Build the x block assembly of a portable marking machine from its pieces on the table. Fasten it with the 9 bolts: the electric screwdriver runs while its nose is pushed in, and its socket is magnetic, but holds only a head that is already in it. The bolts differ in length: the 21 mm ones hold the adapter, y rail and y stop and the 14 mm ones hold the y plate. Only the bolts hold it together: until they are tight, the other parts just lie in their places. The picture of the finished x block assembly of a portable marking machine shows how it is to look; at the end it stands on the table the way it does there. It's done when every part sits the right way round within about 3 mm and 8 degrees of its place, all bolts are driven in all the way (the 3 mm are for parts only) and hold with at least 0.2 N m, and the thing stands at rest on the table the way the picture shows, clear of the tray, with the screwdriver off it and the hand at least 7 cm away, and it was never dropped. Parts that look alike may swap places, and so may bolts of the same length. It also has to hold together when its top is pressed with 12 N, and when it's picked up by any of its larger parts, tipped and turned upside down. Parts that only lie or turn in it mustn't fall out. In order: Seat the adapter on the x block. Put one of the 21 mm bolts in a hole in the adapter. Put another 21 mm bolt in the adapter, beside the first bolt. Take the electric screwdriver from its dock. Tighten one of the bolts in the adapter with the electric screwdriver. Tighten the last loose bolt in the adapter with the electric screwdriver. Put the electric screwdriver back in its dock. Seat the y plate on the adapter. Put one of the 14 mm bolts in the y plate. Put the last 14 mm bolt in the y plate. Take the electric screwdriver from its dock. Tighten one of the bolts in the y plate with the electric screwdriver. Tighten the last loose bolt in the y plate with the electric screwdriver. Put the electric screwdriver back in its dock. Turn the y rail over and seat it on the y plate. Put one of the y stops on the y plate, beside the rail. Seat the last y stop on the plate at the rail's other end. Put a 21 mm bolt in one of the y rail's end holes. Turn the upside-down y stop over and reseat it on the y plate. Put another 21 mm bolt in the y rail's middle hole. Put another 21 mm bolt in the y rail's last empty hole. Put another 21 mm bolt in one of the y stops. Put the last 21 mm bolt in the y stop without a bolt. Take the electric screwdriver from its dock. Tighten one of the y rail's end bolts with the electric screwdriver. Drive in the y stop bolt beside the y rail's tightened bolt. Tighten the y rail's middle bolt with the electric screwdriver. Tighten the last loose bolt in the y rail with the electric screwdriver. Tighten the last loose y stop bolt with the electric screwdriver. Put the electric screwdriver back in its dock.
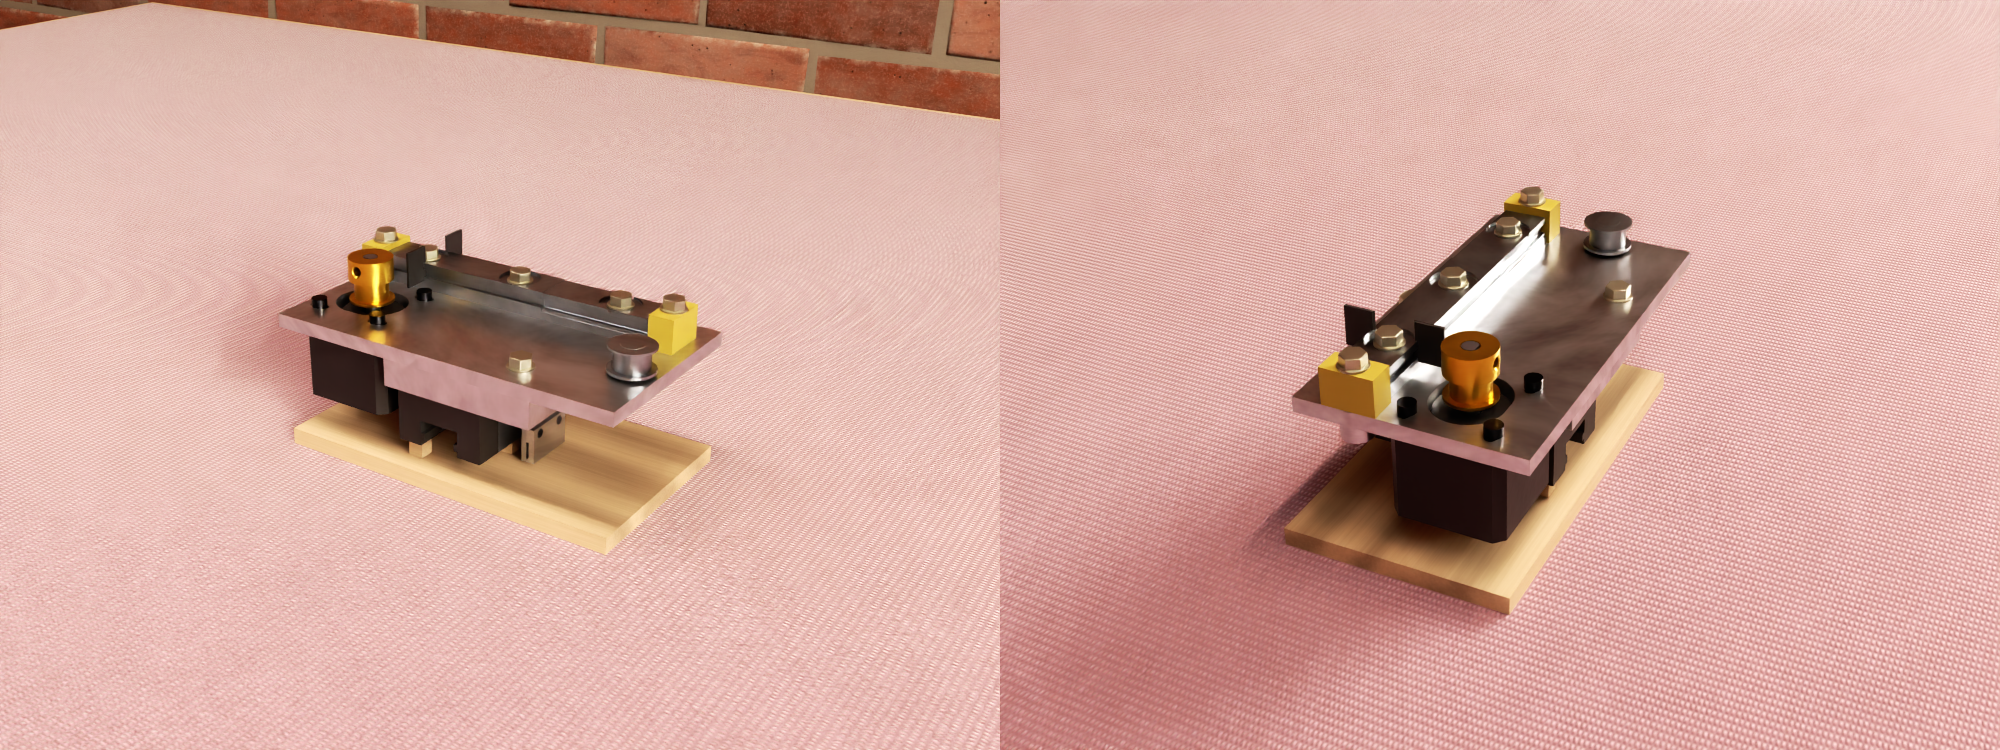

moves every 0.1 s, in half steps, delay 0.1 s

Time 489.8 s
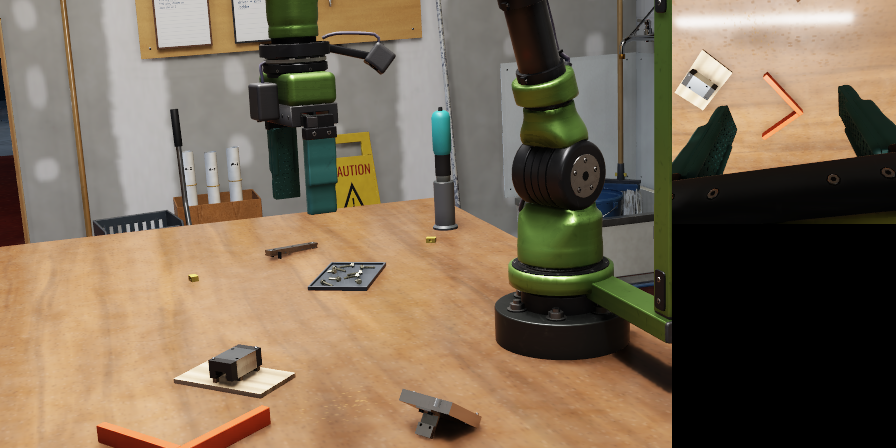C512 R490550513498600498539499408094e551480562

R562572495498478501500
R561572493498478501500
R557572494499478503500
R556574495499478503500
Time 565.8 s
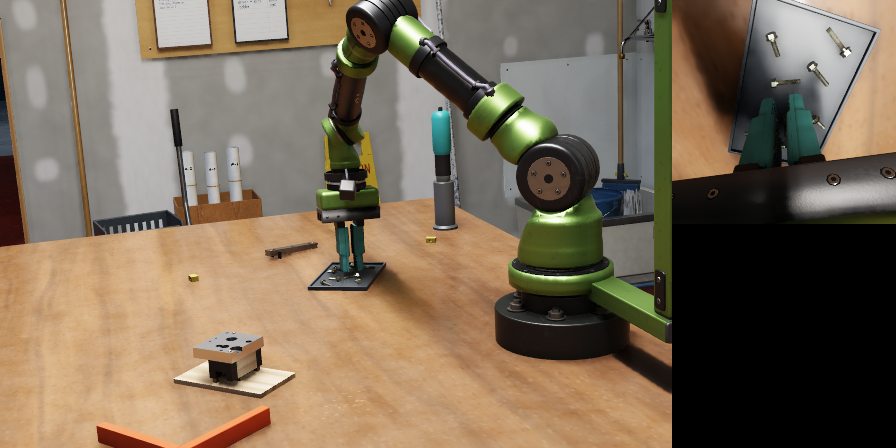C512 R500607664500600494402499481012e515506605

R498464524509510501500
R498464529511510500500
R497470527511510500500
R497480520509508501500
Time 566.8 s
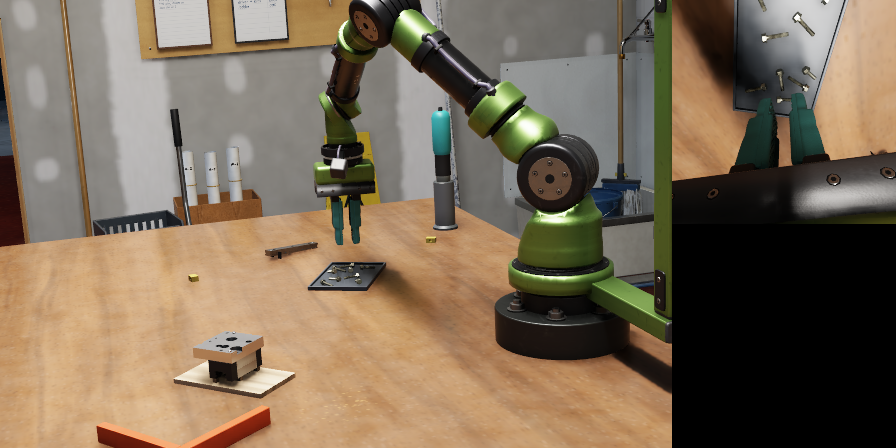C512 R499597672499600503400499490016e516503603

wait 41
R501504496
R501510491
R501518485500498500500
R503522480500496500500
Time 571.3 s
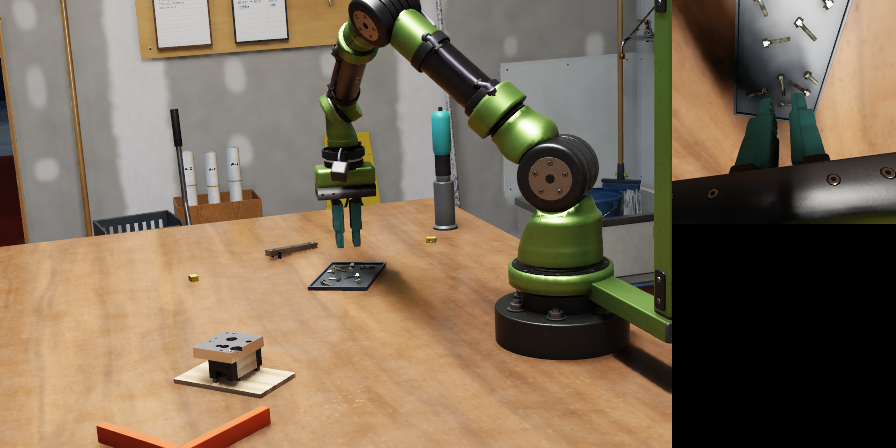C512 R499599670499600503400499490016e516503602

R505528477500494500500
R503532478500494500500
R502530482500496500500
R502526487500496500500
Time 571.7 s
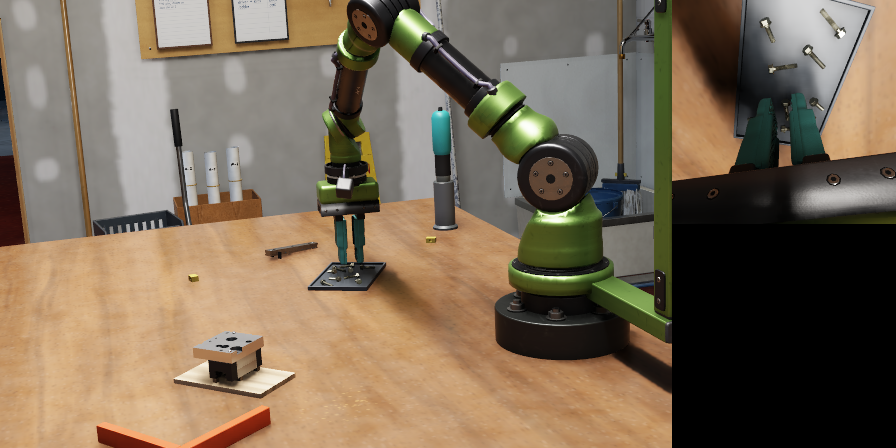C512 R500605666499600503401499487016e516503601

R499520492
R501516497
R500510500
R501506502
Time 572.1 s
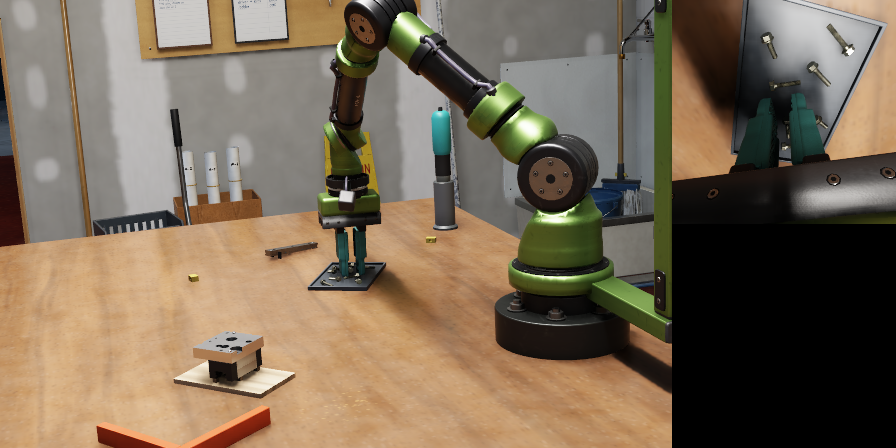C512 R500609664499600503401499485016e515504602

R500504500500500500484
hold
hold
hold
hold
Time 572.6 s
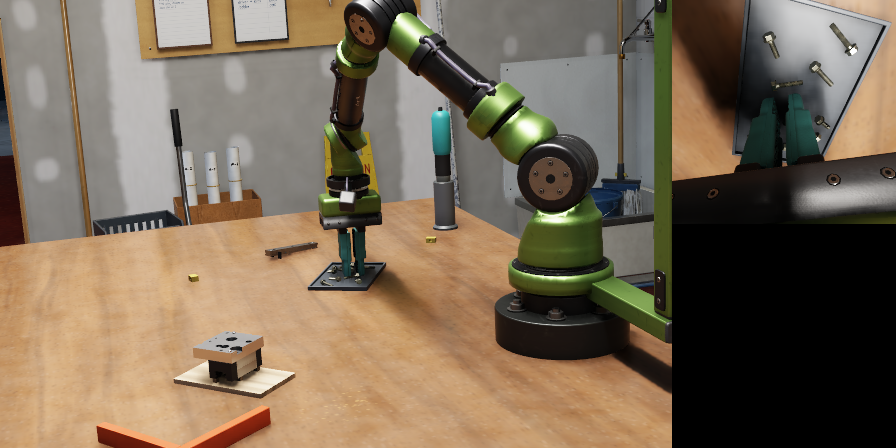C512 R501609664499600503401500485009e515505602

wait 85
R496498501
R496490499
R494476494501500502500e503490484
R489462487498502505500
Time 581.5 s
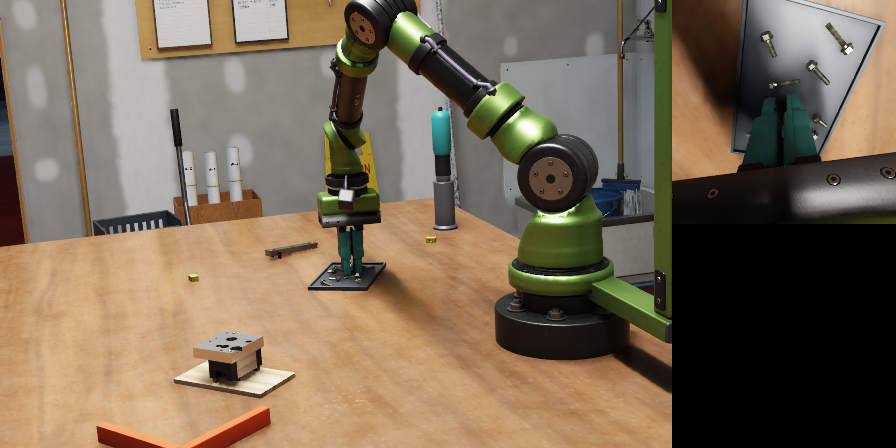C512 R500607664499600503401499485008e515504602

R479454471494504513500
R469450456490506519500
R458456436485508524500
R451466422479508529500
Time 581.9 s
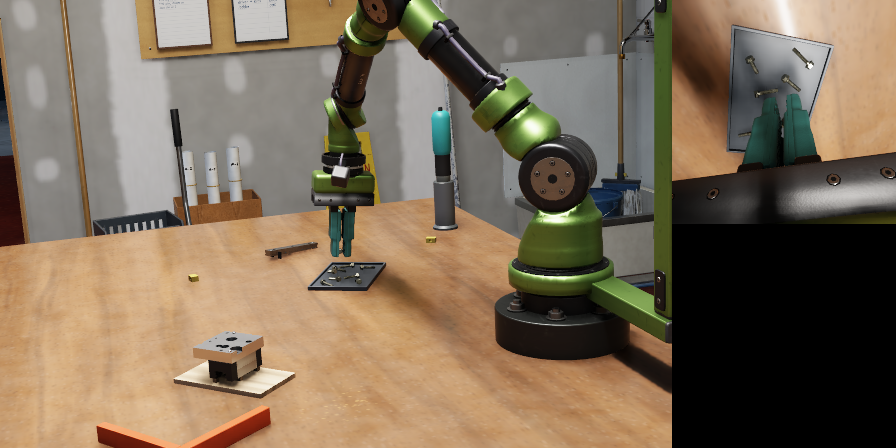C512 R495598657488599499401488489008e519498597

R447472411474508528500
R446474409472508527500
R447476404467508527500
R450480403464508524500
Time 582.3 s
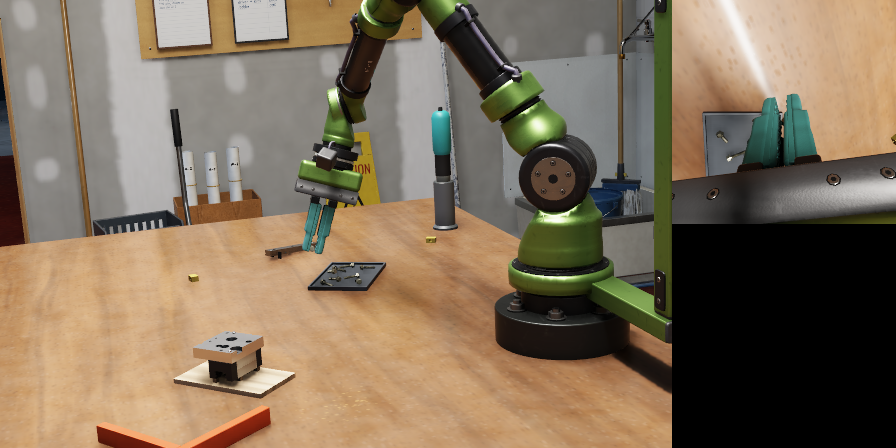C512 R484592638468593482406467499008e527491593

R453482404463506520500
R455484404459504517500
R455486404456502514500
R457488403453502511500
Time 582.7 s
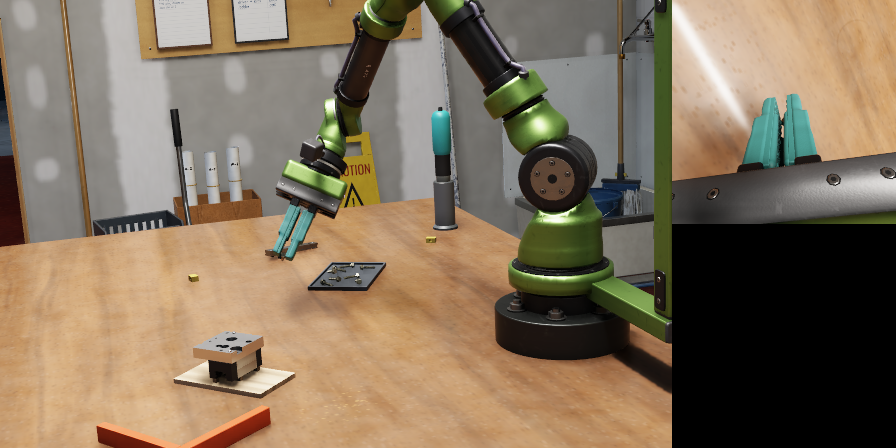C512 R474588617455579458411456515008e529490592

R460490402451500505500
R464490400452498502500
R466492400451494499500
R469494401449492495500
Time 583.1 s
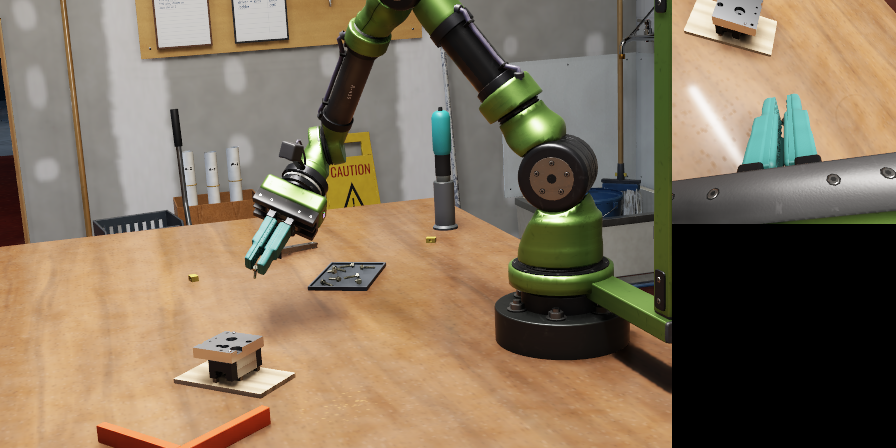C512 R466586596453558434412461529008e525493594

R471498402450492490500
R473500401448490487500
R476500409452488485500
R480500422459488487500
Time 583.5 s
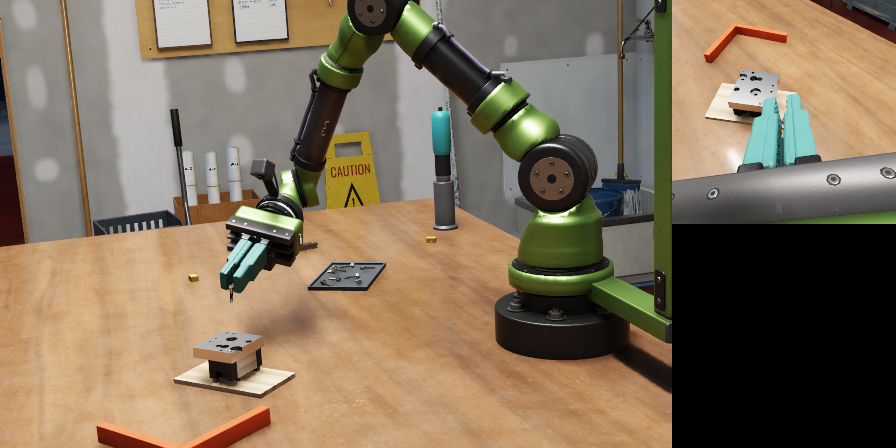C512 R460585575462532413408481534008e516501596

R485502442471490489500
R488502462480494492500
R494502479488496496500
hold
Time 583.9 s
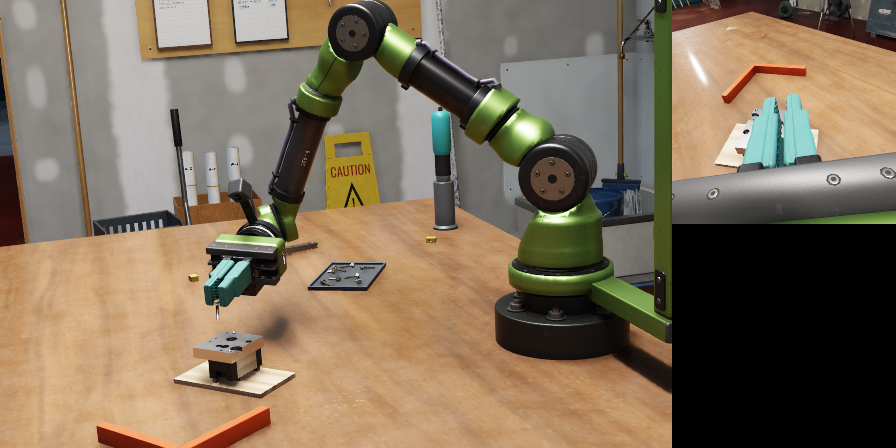C512 R457586564469517406405494530008e509509597

hold
hold
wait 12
R501500497
R503502490
